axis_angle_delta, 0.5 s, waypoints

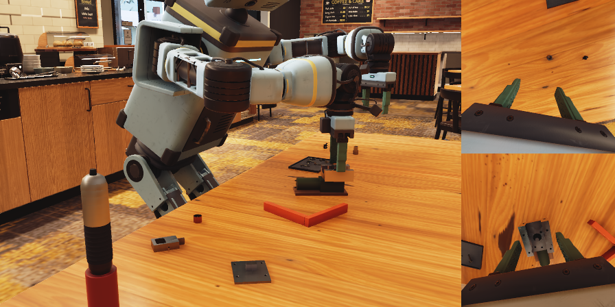R 509 -177 77, 0 0 -100, 47 -88 0, 70. L 502 275 153, 0 0 -100, -87 50 0, 70. Base. Camera 801 -1261 369, -47 85 -24, 88 48 -1

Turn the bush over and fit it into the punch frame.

right position: -3.7 -5.3 1.2; rotation: 0.43 -0.05 0.90 13.6; gripper: 4.0
left position: 0.0 0.0 0.0
